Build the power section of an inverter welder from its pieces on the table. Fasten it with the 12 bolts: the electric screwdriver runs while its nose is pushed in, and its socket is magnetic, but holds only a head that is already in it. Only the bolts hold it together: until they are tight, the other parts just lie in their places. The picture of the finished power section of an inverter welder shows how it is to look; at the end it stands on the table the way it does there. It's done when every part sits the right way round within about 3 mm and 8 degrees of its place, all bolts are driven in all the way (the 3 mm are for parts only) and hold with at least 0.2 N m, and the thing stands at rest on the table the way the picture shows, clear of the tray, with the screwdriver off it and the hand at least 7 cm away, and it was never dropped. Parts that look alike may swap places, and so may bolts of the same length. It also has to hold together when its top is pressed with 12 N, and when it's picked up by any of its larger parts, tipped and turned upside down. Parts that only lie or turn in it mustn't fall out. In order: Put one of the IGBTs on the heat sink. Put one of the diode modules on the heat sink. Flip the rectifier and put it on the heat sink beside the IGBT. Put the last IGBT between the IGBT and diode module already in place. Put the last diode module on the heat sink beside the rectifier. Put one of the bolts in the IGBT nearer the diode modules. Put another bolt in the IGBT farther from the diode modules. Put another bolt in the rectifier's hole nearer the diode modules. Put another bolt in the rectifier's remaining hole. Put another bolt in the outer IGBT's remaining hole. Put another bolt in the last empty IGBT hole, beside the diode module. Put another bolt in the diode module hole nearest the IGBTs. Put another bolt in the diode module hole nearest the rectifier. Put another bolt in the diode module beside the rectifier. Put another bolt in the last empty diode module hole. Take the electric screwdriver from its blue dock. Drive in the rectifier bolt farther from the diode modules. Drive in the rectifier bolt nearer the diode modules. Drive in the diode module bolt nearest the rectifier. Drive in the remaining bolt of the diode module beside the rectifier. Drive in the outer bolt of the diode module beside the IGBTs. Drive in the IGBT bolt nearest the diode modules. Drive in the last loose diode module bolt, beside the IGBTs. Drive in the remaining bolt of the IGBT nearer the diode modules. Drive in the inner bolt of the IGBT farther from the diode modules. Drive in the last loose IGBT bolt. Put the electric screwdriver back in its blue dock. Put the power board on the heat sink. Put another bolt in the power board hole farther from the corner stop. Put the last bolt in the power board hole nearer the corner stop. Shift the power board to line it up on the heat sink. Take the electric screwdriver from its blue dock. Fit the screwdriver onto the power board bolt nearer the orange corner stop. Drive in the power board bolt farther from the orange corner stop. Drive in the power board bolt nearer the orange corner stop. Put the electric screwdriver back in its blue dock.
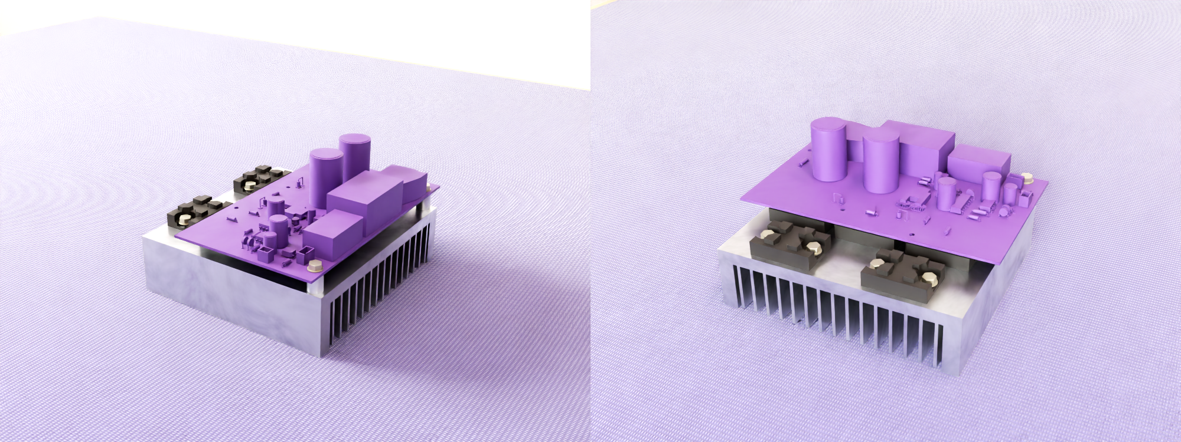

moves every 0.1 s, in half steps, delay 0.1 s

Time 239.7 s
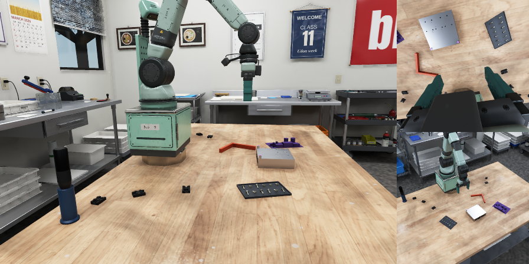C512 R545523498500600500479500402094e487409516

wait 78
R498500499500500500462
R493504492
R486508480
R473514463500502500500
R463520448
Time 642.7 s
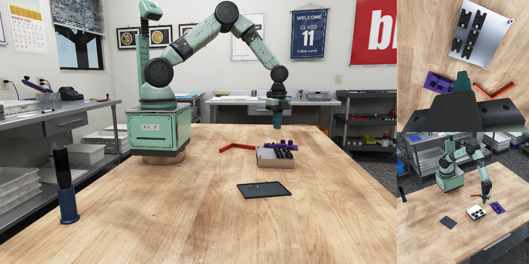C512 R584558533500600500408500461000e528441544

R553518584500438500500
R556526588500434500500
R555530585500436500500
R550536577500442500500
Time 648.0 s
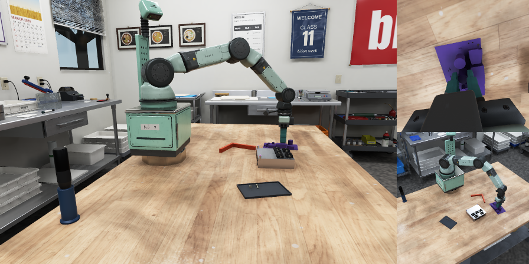C512 R603583569500600500470500405021e540474555

R497458494499506502500
R489452482499514502500
R482452464500526500500
R468456444500540500500
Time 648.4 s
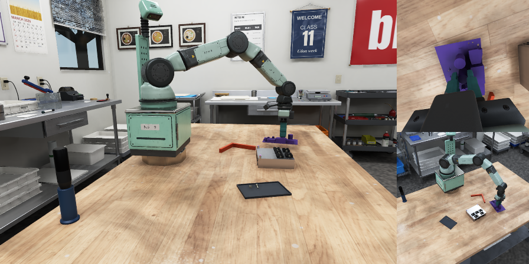C512 R601574566500600500464500407021e539467554

R458462425500552500500
R451466414500562500500
R446474406499568502500
R445478403499570502500
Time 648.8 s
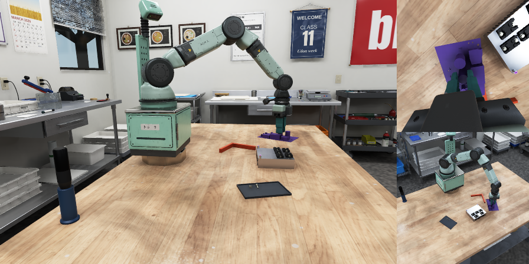C512 R593567551500600500432501427021e534453550

R446482397499572502500
R447486400500572500500
R448492405500570500500
R451496414499568502500
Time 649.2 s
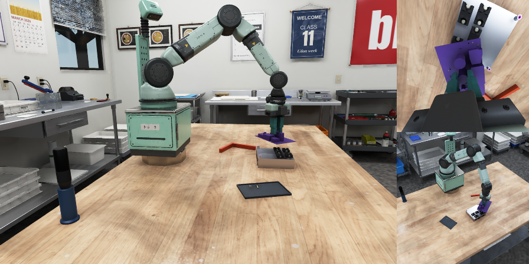C512 R582564531500600500405500470021e530444543

R456502419499562502500
R464508438500548500500
R473512454500534500500
R483514474499520502500
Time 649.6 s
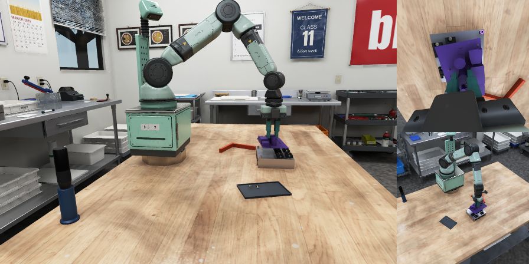C512 R574565516500600501400500509021e529441537

R492510486
R496504495
R498500499500500500500
hold
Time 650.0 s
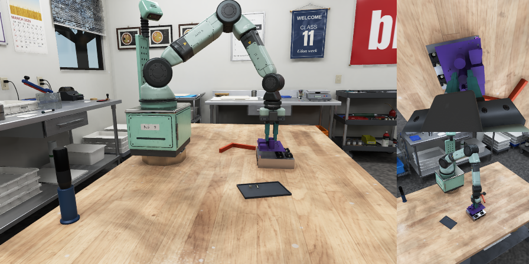C512 R572567513500600500401500515021e530442535

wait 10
R500502500
R499506497
R499510497
R499510497
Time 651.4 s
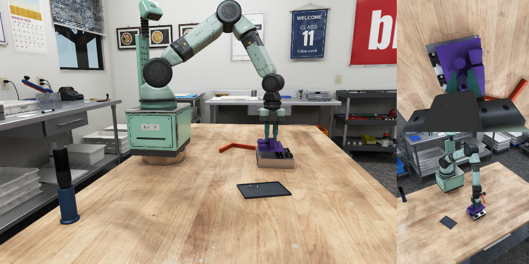C512 R572567513500600500401500515021e531442535

R500512500
R498512499
R498510499
R498506499501502498500
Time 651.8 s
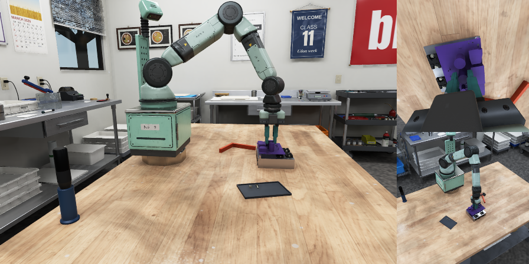C512 R572570513500600500401500515021e532443535

R500506500
R500506500500500500500
R500506500
R500500500500500500500
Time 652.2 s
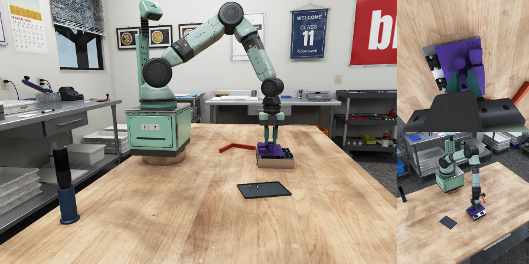C512 R572571513500600501401500516021e532444534

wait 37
R500500500500500500514
R500500500500500500509
hold
hold
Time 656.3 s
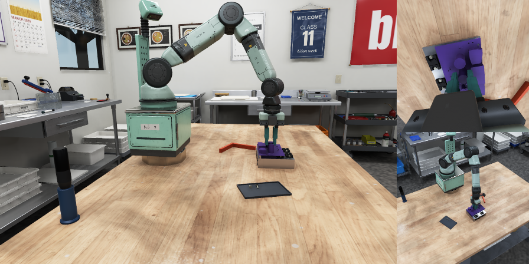C512 R572571513500600501401500516021e532444534

hold
R500496500
R500490500
R500482500
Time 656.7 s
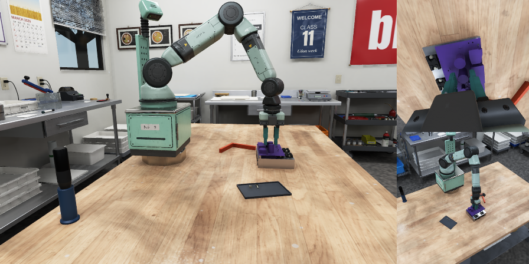C512 R572570513500600501401500516030e532444534

R498474499
R494470490503498499500
R491472476508498498482
R484482456517496498500
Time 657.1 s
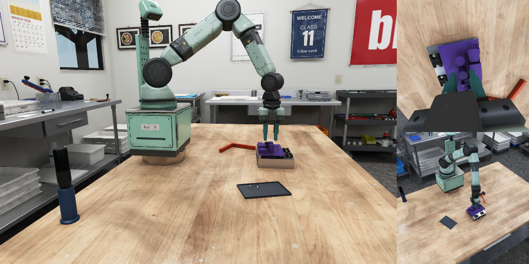C512 R571565511501600502401500515030e530440533

R476494438525496496500
R465504420532494497500
R459510407535494495500
R457514406537492496500
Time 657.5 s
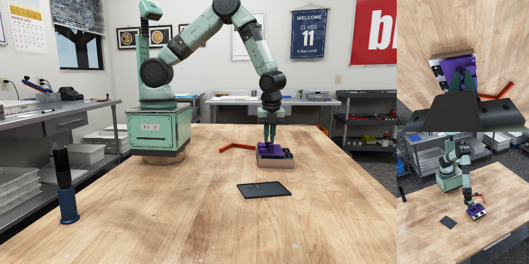C512 R566564498502598520401500512012e527438513

R456518408537492496500
R457520406537492496500
R456522405539494497500
R457524406538494499500
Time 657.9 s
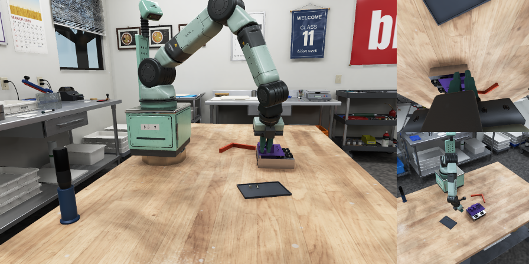C512 R557568479503590544400500506012e523445486

R459524407536494498500
R461526408536492498500
R458526409538492499500
R459530411535494499500
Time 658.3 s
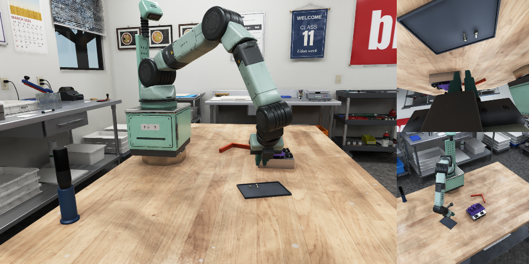C512 R550572462502577564400500502012e518462464

R459534411534494501500
R465534424528494500500
R472534440522496501500
R485526466513498501500
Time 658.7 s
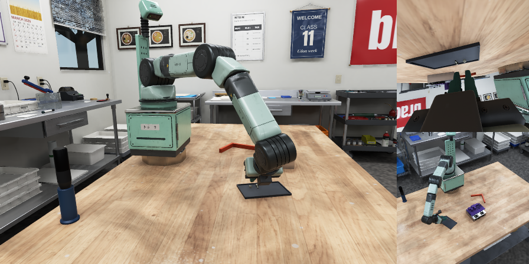C512 R541579442498559581400500497012e510489450

R493522484509498501500
R499512495
hold
hold
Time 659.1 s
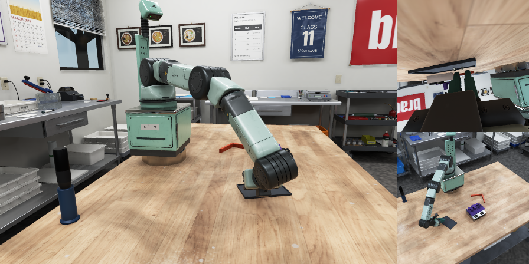C512 R539583439497554584400500496012e507505448

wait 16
R502500501500500500503
R500500507
R501500514
R500500528500498500500
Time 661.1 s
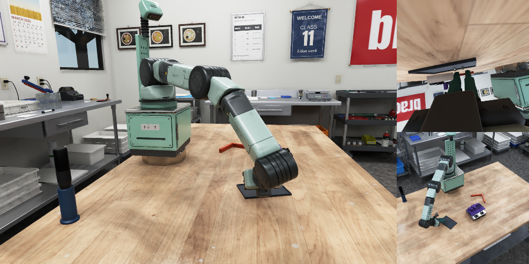C512 R539583439497554584400500496015e507504448

R500502539
R502504545500496500500
R501506542
R500508532
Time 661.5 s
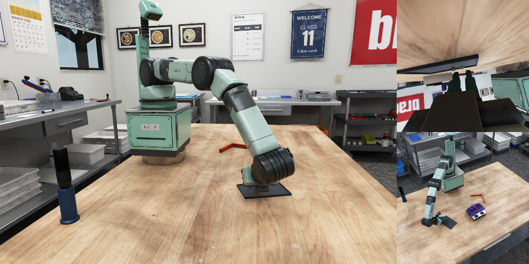C512 R539583447496554584400500495015e510497449

R500510521
R499514509
R498512503
R500508500
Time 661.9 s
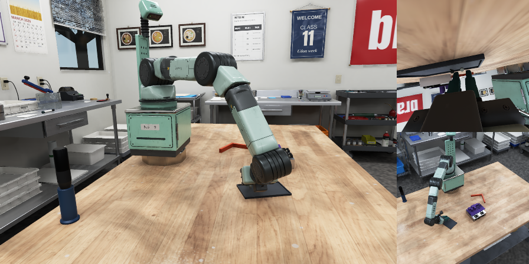C512 R539585451495554584400500494015e511495450

R500506500
hold
hold
R500500500498500499485
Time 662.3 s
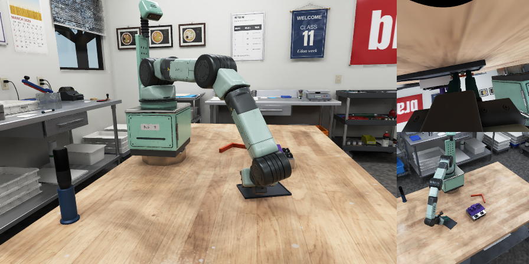C512 R539587451495554584400500494015e511496450

hold
hold
hold
hold
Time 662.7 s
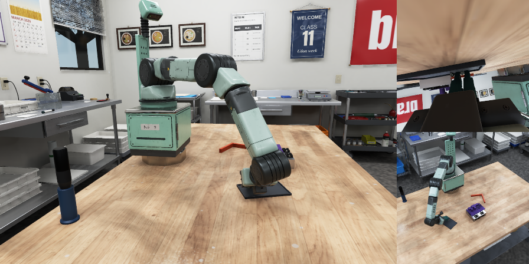C512 R539587452495555584400500494008e511496450

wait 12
R500496500
R500490500
R501482498
R502476501497498501500
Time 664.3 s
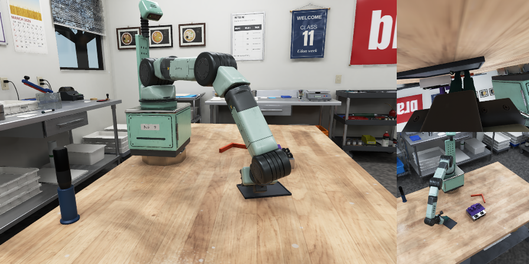C512 R539586451495555584400501494008e511495450

R501474503490492501500
R501476505482486499500
R499482509470478496500
R502486513457470494500
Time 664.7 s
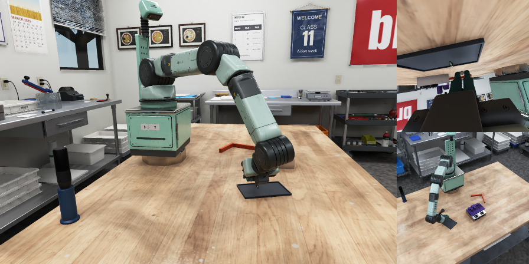C512 R539581452490562578401500487008e513487452

R504490514449464489500
R505490515445460484500
R507490516448456479500
R512490519453452477500
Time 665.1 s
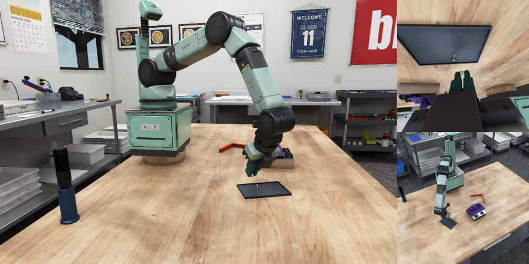C512 R540579455481586547407500462008e520466465

R515488522458448476500
R515486527466444476500
R516484532472438477500
R518484536480436479500
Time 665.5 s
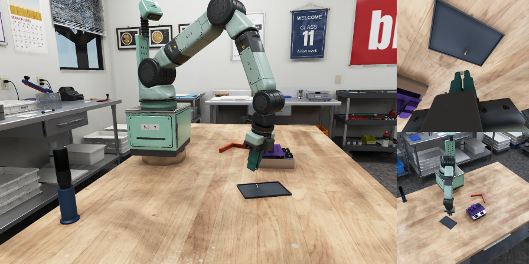C512 R543576460486598515428501430008e523450479

R521484540488434481500
R522484543491432483500
R521484547495428485500
R518486545498430487500
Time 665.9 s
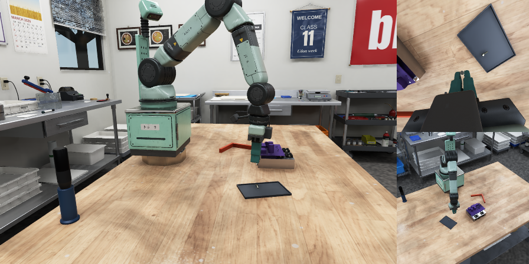C512 R547573469496600501469500405008e521441487

R515486546498430487500
R517488547499430486500
R519490548503432483500
R520492549508432479500
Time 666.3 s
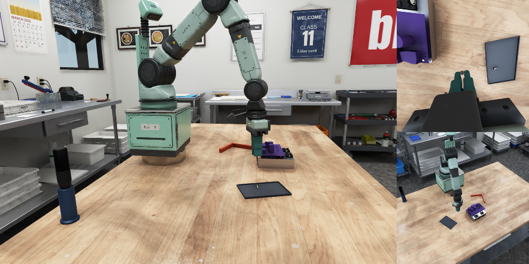C512 R550570478505600500518499402008e518437489

R520492549513436473500
R519492550518438469500
R519492548524444466500
R517494547530448464500
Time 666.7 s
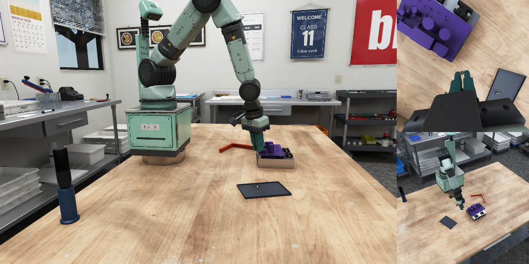C512 R554569489520597515560500420008e510437477

R515494541536454465500
R513496538537458468500
R510500527533468475500
R505506519526476483500
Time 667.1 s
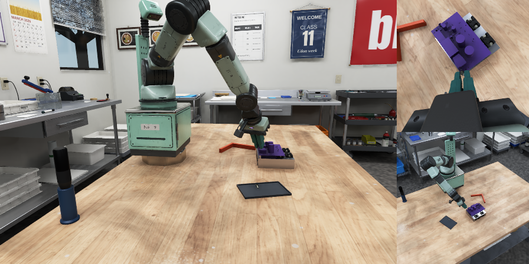C512 R557568497531584545582500443008e492454450

R503510511515486490500
R501510505506494497500
R501506503
hold
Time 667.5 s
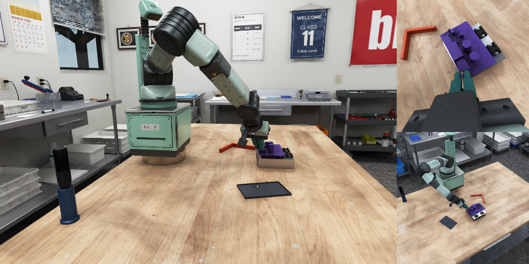C512 R558569499532577556587500451008e484469440

hold
hold
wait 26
R499504497
R499512495
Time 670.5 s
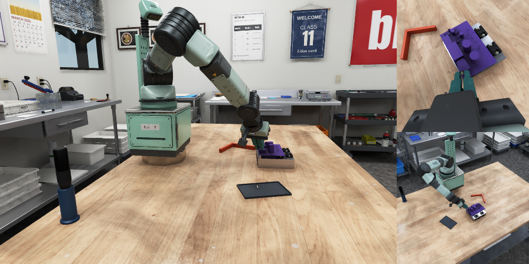C512 R558570499532577556587500451008e485469440

R499518495
R499520497
R499520502
R501516503
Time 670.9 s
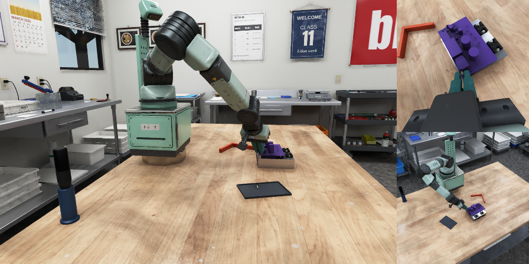C512 R558573498532577556587500451008e485472440

R501512503
R502510501
R502508501
R500506500
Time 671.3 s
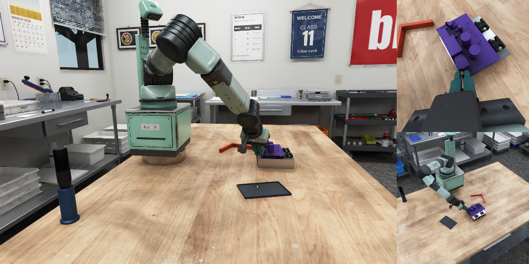C512 R558575498532577556587500451008e486474440

hold
R498502499
R498502499
R497504498
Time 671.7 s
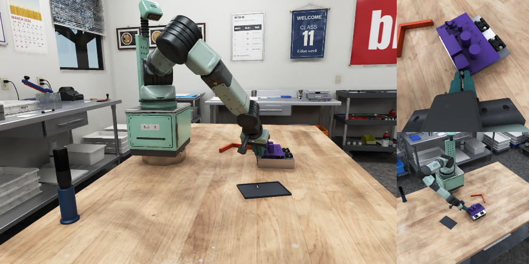C512 R558576498532577556587500451008e486475439

R498502496497500501500
R499502497495500501500
R500500500493500505500
R499500502489500507500
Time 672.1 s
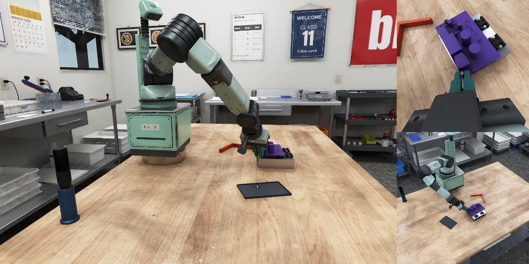C512 R557576498531578554587499451008e487474440

R502498501489500507500
hold
hold
hold
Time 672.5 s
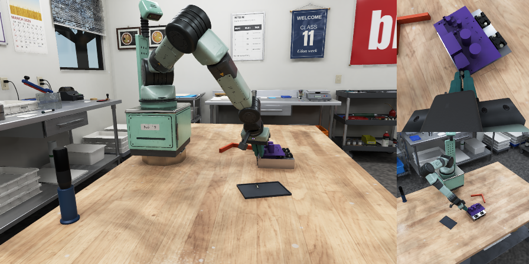C512 R557576498528582549587500451008e492467444

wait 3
R499500502494500503500
R501502503486500508500
R501502503481500510500
R501500503481500510500
